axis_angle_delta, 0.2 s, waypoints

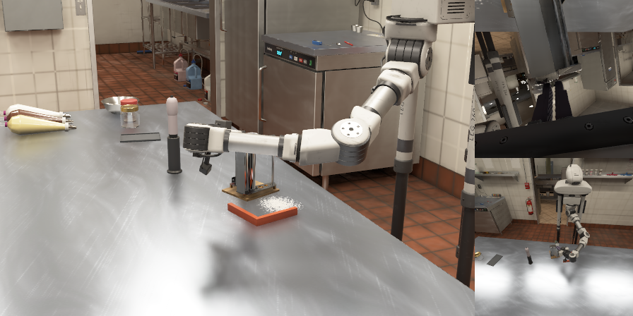R 684 -124 177, -72 -65 -24, 67 -74 1, 6. Base. Camera 1286 1445 648, -34 -89 -30, -93 36 -1

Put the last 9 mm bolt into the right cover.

position: 0.1 -0.1 -0.1; rotation: 0.64 -0.13 -0.76 0.1; gripper: 0.0
base: 0.0 0.0 0.0
